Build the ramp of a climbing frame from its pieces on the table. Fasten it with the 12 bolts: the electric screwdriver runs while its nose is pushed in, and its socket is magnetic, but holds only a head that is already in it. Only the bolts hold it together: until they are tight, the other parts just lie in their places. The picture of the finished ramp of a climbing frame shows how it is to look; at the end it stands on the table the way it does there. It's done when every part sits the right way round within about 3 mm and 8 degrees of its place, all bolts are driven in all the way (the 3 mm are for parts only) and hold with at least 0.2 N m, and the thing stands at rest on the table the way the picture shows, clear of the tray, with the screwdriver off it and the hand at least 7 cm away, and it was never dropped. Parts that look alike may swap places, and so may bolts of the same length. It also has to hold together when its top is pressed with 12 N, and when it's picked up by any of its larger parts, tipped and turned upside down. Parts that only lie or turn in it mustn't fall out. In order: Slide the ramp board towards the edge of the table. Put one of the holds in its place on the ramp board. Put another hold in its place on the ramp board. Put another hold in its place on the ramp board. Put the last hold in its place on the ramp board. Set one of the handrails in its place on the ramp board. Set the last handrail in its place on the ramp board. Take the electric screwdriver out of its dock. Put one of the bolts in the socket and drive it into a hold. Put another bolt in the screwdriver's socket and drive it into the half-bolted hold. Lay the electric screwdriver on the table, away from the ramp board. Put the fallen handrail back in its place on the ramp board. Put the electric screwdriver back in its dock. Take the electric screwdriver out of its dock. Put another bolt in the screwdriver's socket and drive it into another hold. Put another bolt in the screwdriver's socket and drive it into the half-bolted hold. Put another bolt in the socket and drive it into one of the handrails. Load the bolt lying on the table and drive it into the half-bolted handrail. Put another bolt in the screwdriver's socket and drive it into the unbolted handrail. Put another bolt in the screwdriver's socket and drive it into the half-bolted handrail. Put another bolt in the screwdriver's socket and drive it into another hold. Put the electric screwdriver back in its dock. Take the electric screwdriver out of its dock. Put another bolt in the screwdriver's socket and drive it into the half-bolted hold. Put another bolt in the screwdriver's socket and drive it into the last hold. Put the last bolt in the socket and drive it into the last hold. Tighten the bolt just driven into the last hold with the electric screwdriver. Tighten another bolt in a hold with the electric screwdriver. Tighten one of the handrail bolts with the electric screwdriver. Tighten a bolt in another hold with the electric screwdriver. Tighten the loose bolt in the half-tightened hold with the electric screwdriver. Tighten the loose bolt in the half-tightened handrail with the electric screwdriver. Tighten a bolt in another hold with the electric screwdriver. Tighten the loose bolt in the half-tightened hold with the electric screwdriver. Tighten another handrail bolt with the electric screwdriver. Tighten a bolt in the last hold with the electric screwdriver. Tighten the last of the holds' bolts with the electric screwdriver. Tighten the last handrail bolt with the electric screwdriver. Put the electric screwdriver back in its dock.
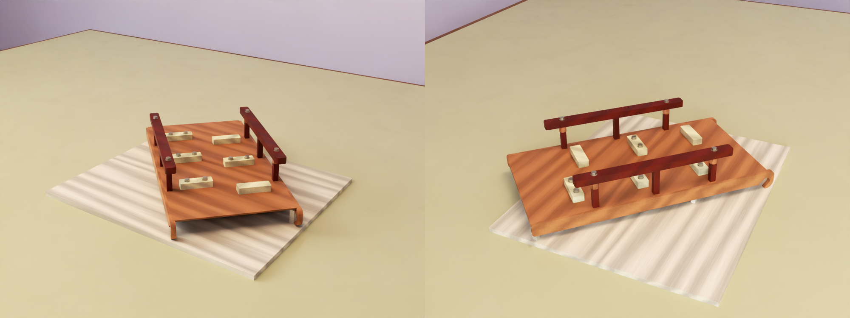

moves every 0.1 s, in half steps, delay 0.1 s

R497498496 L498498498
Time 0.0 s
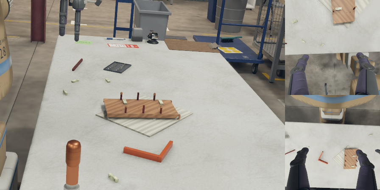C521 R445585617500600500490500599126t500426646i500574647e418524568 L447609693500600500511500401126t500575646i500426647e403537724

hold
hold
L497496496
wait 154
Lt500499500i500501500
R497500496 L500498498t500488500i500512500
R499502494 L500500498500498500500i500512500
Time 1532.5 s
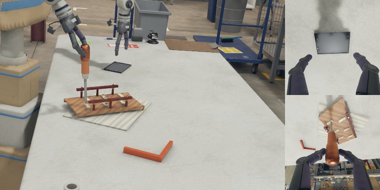C521 R457621671551586497512496599029t500476645i500522646e402539629 L488658818500600499532501595114t500566646i500435647e456566854

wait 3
R498494500
R498492498
R498490500
R498490500
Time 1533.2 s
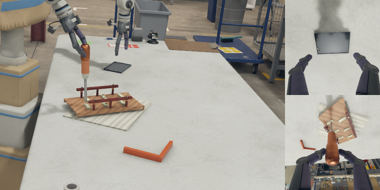C521 R457621671551586497513496599029t500476645i500522646e402539629 L489658818500600499532501595114t500566646i500435647e456566854

hold
hold
hold
R498498498
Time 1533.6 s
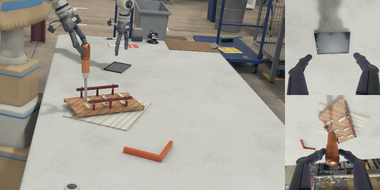C521 R457620671551586497512496599029t500476645i500522646e402539629 L488658818500600499532500595114t500566646i500435647e456566854

hold
R498500500
R496500501
R496500501
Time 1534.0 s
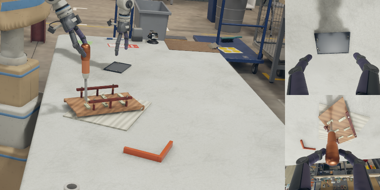C521 R457621671551586497512496599029t500476645i500522646e402539629 L488658818500600499532500595114t500566646i500435647e456566854

hold
R498498500
hold
hold
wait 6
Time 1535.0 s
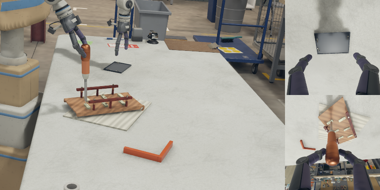C521 R457621671551586497512496599029t500476645i500522646e402540629 L488658818500600499532501595114t500566646i500435647e456566854

hold
hold
hold
hold
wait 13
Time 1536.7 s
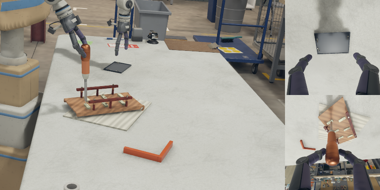C521 R457621671551586497512496599029t500476645i500522646e402540629 L488658818500600499532501595114t500566646i500435647e456566854

hold
hold
hold
hold
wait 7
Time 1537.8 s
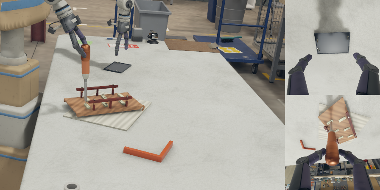C521 R457621671551586497512496599029t500476645i500522646e402540629 L488658818500600499532501595114t500566646i500435647e456566854

hold
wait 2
R496496501
R496492501
hold
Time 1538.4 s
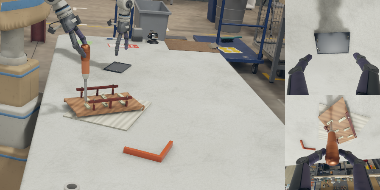C521 R457621671551586497512496599029t500476645i500522646e402540629 L488658818500600499532501595114t500566646i500435647e456566854

R498490500
hold
hold
hold
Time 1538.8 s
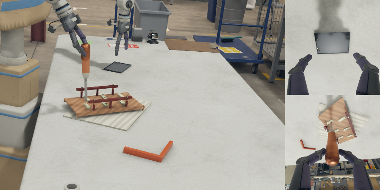C521 R457620671551586497512496599029t500476645i500522646e402539629 L488658818500600499532500595114t500566646i500435647e456566854

R496498501
hold
R498500500
hold
R498500498
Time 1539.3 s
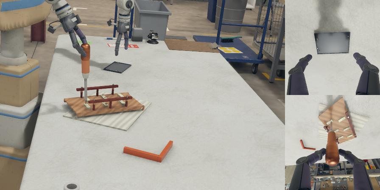C521 R457621671551586497512496599029t500476645i500522646e402539629 L488658818500600499532500595114t500566646i500435647e456566854

R496500499
R496500499
hold
hold
